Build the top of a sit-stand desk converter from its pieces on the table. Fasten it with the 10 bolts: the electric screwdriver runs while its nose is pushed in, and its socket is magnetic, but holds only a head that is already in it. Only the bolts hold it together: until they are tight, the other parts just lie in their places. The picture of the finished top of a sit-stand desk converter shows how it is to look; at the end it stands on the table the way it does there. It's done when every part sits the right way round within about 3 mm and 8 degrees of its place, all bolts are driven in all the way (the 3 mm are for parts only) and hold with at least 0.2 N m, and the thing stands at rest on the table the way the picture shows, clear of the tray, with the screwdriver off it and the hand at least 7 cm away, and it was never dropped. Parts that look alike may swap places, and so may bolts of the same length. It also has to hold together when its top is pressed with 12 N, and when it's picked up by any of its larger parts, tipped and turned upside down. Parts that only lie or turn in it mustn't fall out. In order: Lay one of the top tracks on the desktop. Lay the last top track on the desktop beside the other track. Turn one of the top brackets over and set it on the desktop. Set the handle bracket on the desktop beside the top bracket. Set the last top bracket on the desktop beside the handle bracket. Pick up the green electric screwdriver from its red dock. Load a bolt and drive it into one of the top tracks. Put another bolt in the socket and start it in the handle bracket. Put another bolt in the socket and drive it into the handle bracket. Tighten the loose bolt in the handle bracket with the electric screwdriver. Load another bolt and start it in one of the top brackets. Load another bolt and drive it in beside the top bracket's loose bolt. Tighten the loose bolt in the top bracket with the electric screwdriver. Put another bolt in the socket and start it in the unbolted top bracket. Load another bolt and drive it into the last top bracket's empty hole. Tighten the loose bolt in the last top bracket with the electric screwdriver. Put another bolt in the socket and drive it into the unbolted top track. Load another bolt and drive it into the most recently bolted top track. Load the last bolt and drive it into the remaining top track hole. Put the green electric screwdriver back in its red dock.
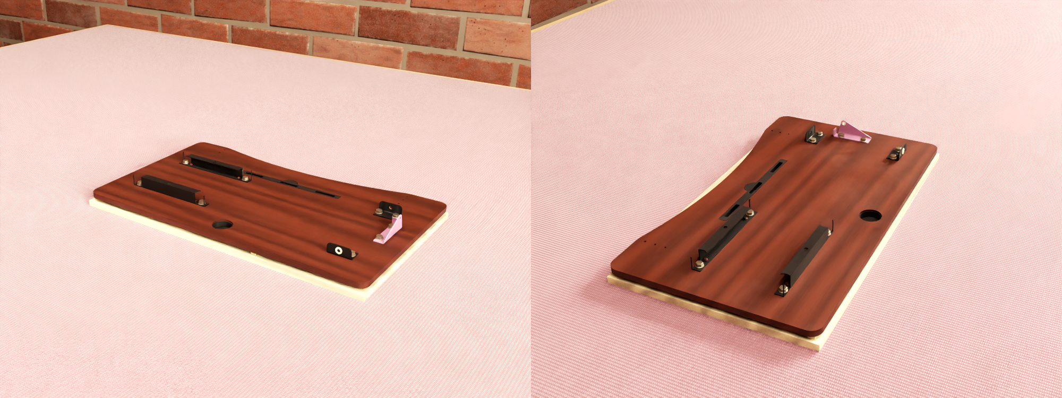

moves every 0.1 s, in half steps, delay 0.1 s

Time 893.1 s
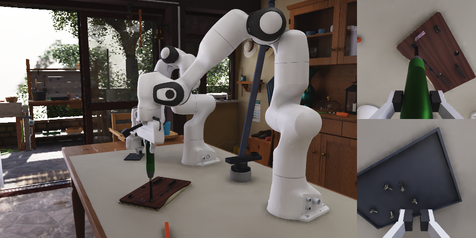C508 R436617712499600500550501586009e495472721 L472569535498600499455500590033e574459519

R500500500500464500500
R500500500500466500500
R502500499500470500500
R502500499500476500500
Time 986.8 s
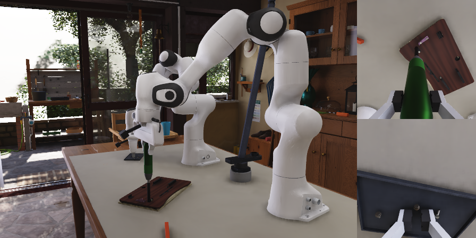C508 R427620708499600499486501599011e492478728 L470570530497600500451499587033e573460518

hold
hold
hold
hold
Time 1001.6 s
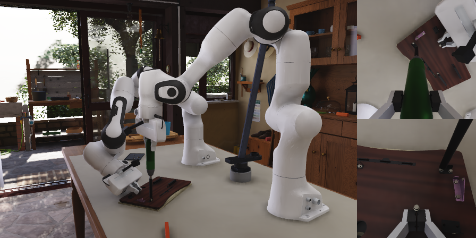C508 R458615551579554472467499406002e450507648 L472567534497600500451498587033e576459519

hold
hold
hold
hold
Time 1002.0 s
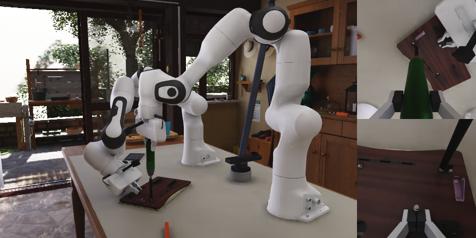C508 R458615551579554472467499406002e450507648 L472567534497600500451498587033e576459519

hold
hold
hold
L499498503499500498500
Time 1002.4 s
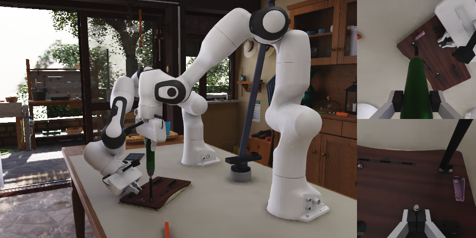C508 R458615551579554472467499406002e450507648 L472567534497600500451498587033e576459519

L499498503497500499500
hold
hold
hold
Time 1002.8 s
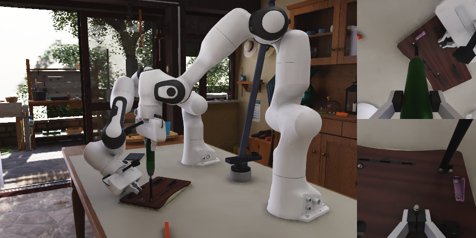C508 R458615551579554472467499406002e450507648 L472567535497600499451499587033e576459520

hold
hold
hold
hold
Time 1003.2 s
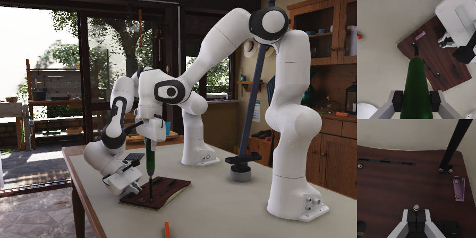C508 R458615551579554472467499406002e450507648 L472567535497600499451499587033e576459520

hold
hold
hold
hold
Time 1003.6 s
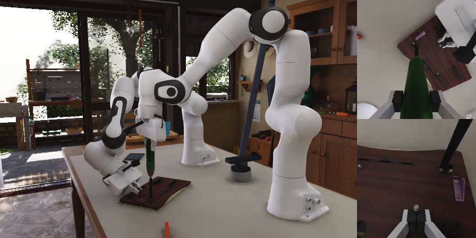C508 R458615551579554472467499406002e450507648 L472567535497600499451499587033e576459520

hold
hold
hold
hold
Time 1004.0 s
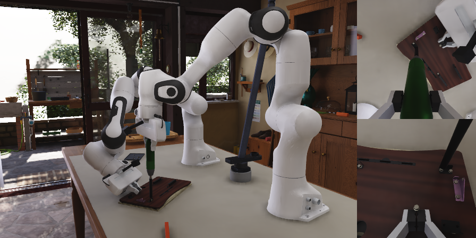C508 R458615551579554472467499406002e450507648 L472567535497600499451499587033e576459520

hold
hold
L500500500
L500502500
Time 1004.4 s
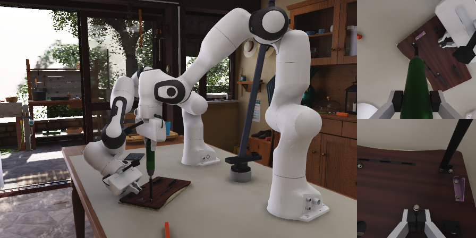C508 R458615551579554472467499406002e450507648 L472567535497600499451499587033e576459520

L500506500
L500506500
L500506500
L500504500
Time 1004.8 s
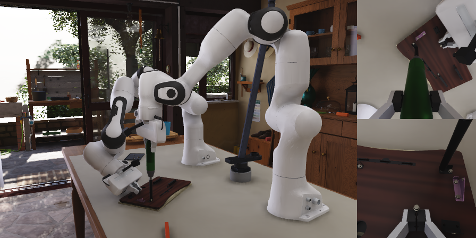C508 R458615551579554472467499406002e450507648 L472568535497600499451499587033e575459519

hold
hold
L500500500
hold
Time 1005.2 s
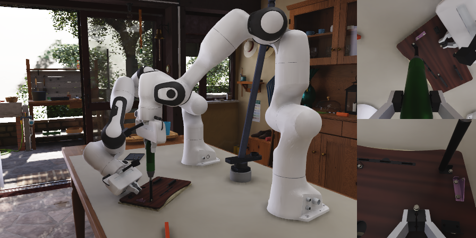C508 R458615551579554472467499406002e450507648 L472569535497600499451499587033e575459519

hold
hold
L500504500
L500506500
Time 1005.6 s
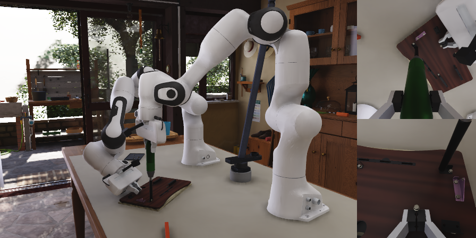C508 R458615551579554472467499406002e450507648 L472569535497600499451500587033e575459519

L500508500
L500508500
L500508500
L500508500
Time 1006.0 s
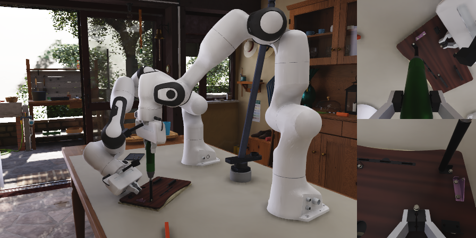C508 R458615551579554472467499406002e450507648 L472569535497600499451500587033e574459519

L500508500
hold
L502508499
L502508499
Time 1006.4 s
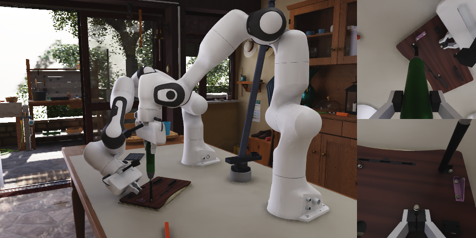C508 R458615551579554472467499406002e450507648 L472570535497600499451500587033e574459519

L500510500
hold
hold
L502508499
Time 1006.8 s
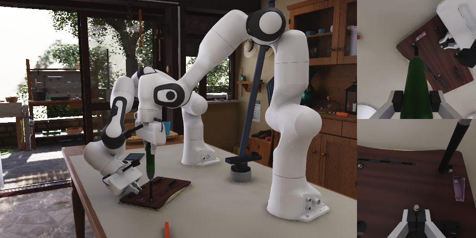C508 R458615551579554472467499406002e450507648 L472570535498600499451500587033e574459519

L502510499
hold
hold
L500510500
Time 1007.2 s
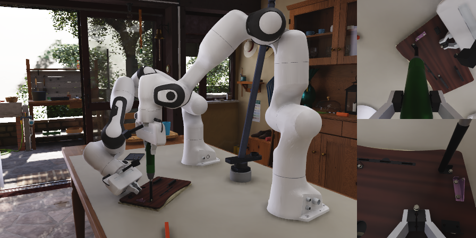C508 R458615551579554472467499406002e450507648 L472571535498600499451500587033e574459519

hold
hold
L503512501
hold
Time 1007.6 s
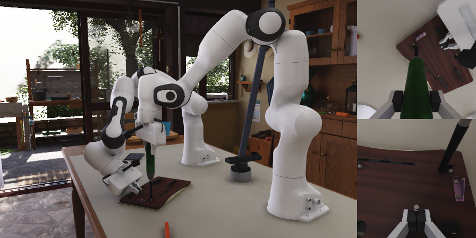C508 R458615551579554472467499406002e450507648 L472571535498600499451500587033e573460519

L502506499
L502500499
L502496499
L500498500
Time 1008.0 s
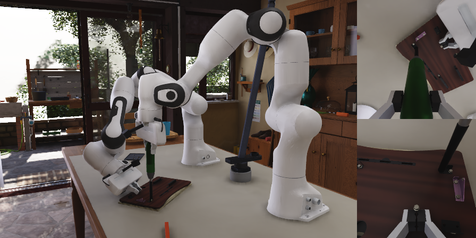C508 R458615551579554472467499406002e450507648 L472570535497600499451500587033e574459519

L500500500
L500500500
hold
hold
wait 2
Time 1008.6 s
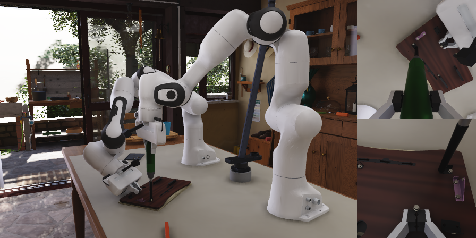C508 R458615551579554472467499406002e450507648 L472570535497600499451499587033e574459519

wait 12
L500498500
L500492500
L500482500
L500468500
L498456501
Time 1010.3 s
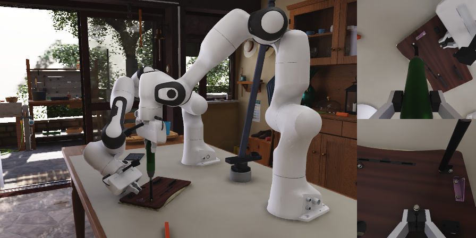C508 R458615551579554472467499406002e450507648 L472567535497600499451499587033e576459520

L498442501
R500504500 L498430501
R500492500 L500434500
R495476503 L502454499
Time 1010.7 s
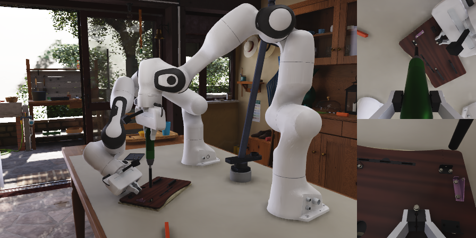C508 R458614551579554472467499406002e450506648 L472554535497600499451499587033e583457521

R480458506 L500476500
R463446513
R450438519
R441432520
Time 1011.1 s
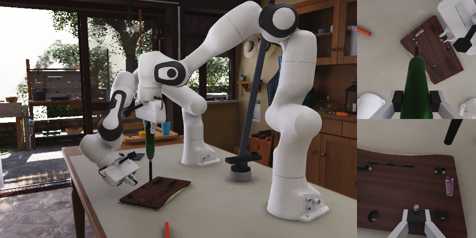C508 R452604553579555471466499406002e452500652 L472551535497600499451499587033e584457521

R442430521
R448436520
R459450515
R472466512
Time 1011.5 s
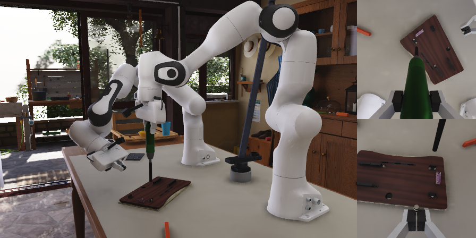C508 R441590557579555472467499406002e453495656 L472551535497600499451499587033e584457521

hold
R497496502
hold
hold
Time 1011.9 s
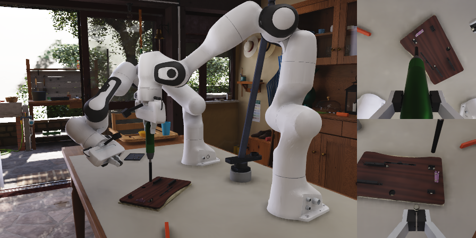C508 R439588558579555472467499406002e453494657 L472551535497600499451499587033e584457521

hold
hold
R500500500502500499500
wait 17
R502490499 L501488504
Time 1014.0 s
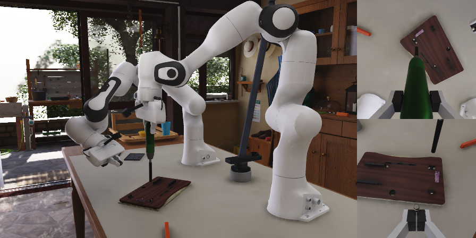C508 R439588558579554472467500406002e453495656 L472551535497600499451499587033e584457521

R502468499 L503470515
R516460495498504497500 L505452533
R544478490494510487500 L507446555
R571508487490512478500 L509456561
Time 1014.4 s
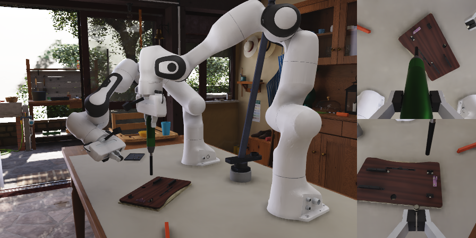C508 R443582557580551468464499407002e456491658 L473543541497600499451499587033e587457522

R579534486488514474500e482518517 L508478548
R579548486488514474500 L504498524502500499500
R578552487489514476500 L501502509
R571544484491512482500
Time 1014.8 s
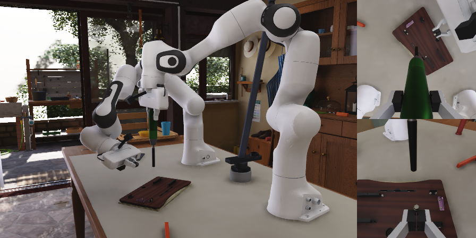C508 R460591554584533457454499411002e451496660 L474541548497600499451499587033e588457523

R566534480494508487500
R557524477497504492500 L500498500
R547518476
R531512482
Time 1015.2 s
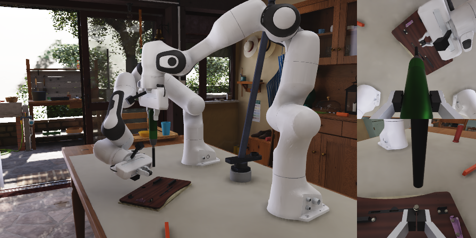C508 R472597550584526453451500413002e449501658 L474541548497600499451499587033e588457523

hold
hold
hold
hold
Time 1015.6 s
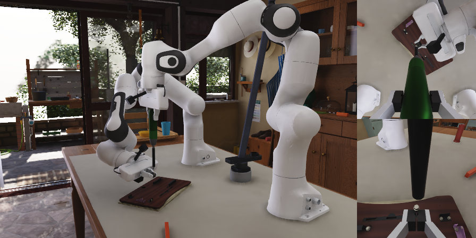C508 R474597549584526453451500413002e449502657 L474541548497600500451499587033e588457523

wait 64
R500494500 L500498500500512500500
R499486498 L500498500500526500500
R499482498 L500498500500534500500
R499482498 L500498500500536500500
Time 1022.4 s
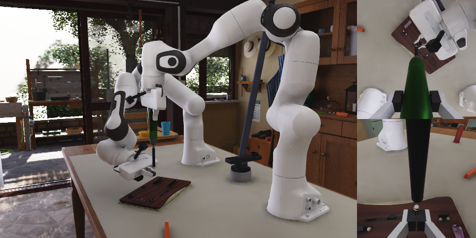C508 R474595548584526453451500413002e450500657 L474541548497600500466499594033e588457523

R497488499 L500498500500524500500
R498494501
R500498500
L500498500500500500500
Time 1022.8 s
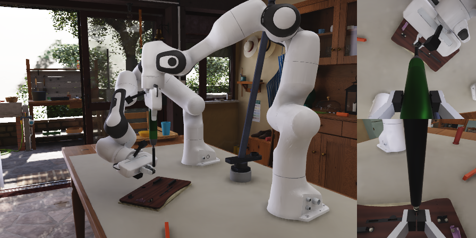C508 R473593548584526453451500413002e450499658 L474541548497600500476499597033e588457523

hold
hold
hold
hold
hold
L500498500500502500500
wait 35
L500500500
L499502498
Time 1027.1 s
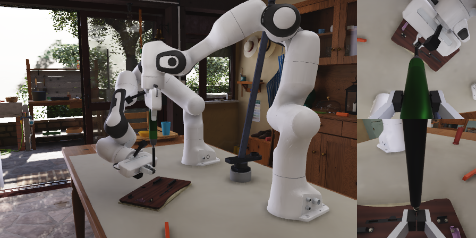C508 R473593548584526453451500413002e450499657 L474541548498600500477499597033e588457523

L499504498
hold
hold
hold
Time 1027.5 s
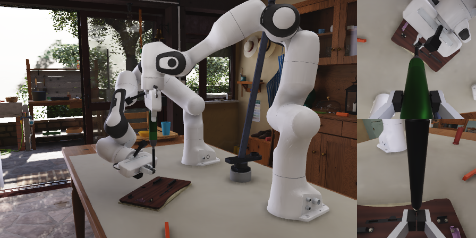C508 R473593548584526453451500413002e450499657 L474542548498600500477499597033e587457523

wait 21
L500500500
L500502500
L500506500
L500506500
L500506500
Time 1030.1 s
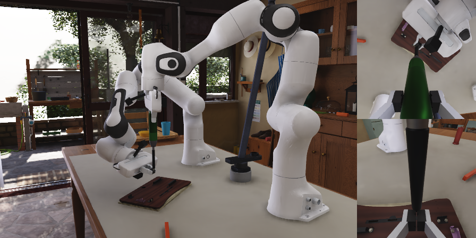C508 R473593548584526453451500413002e450499657 L474543548497600500477499597033e587457522

hold
hold
hold
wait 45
R500500500500500500516
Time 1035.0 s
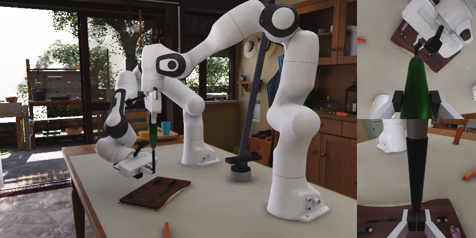C508 R473593548584526453451500413002e450499657 L474543548498600500477499597033e587457522

hold
hold
hold
hold
hold
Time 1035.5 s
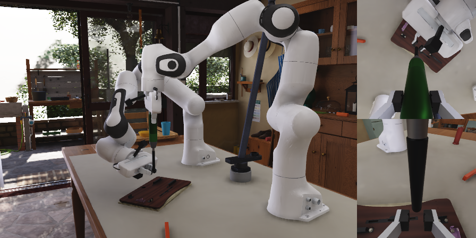C508 R473593548584526453451500413018e450499657 L474543548497600500477499597033e587457522

hold
hold
hold
hold
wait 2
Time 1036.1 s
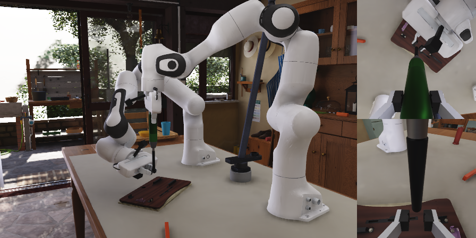C508 R473593548584526453451500413018e450499657 L474543548498600500477499597033e587457522

R485496510
R463490524
R444486546501500504500
R440488566503500508500 L500498500
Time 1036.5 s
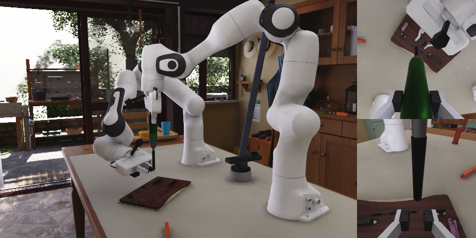C508 R467592553584527453451499413018e451497661 L474543548498600500477499597033e587457522

R449496582504500514500e515460545 L490504499500506500500
R463504594504498521500 L476514497500514500500
R475510600505496523500 L461528492499522498500
R477514604507496524500 L448534491500528500500
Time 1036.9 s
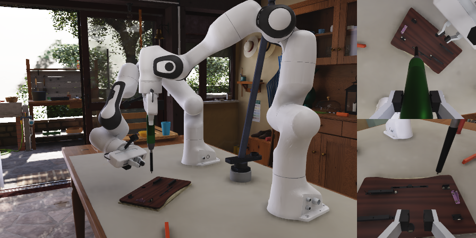C508 R458592573580540454452495412018e456486670 L469547547498600500487500599033e581458522

R478516605507496524500 L443538490500532500500
R477514604507494524492 L443536487501532502500
R477514604508494523500 L445540489499530503500
R477512604509494525500 L448542491499528503500
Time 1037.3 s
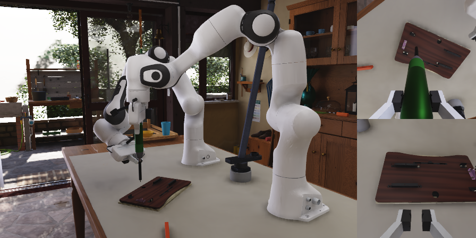C508 R454595592573553458455491411009e463478674 L459554545498600501508499600033e570461520

R478512605509494525500e548462519 L465542497500520500500
R480512604508494523500 L482538498500508500500
R480514604508494523500 L496526501
R479512603509494525500 L500510500
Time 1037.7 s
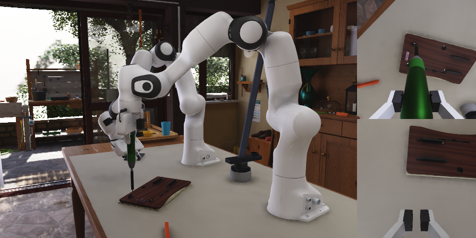C508 R448598617562569464461488409009e476468679 L452564544498600500520500598033e560465519

R477512604509494525500
R476512605509492525500
R476512605509492525500
R477512606511494524500
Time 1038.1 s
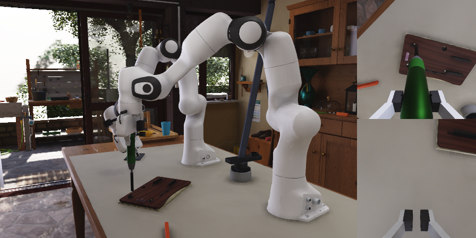C508 R443600640550582471468486406009e485464680 L452564544498600501520500598033e560465519

R478512605511494524500
R477512604511492524500
R476512605511492524500
R474512606511492524500
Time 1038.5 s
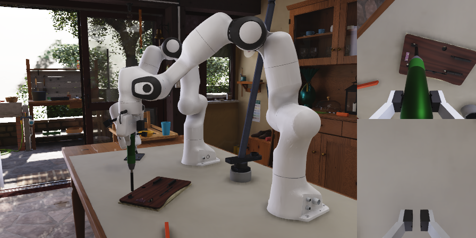C508 R438603662537591479475488404009e489462682 L452564544498600501520500598033e560465519

R475512607511492524500
R474510606513494523500
R476512605513494523500
R476512605513492523500
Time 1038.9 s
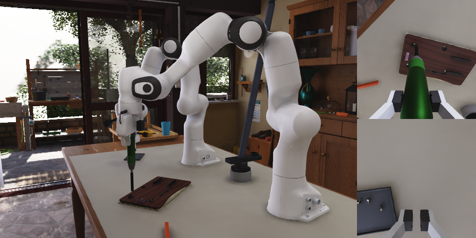C508 R434605682524596486481491402009e490462685 L452564544498600501520500598033e560465519

R476512605513492523500
R473512604513494523500e490512543
R474520599512494521500
R477528592512494521500
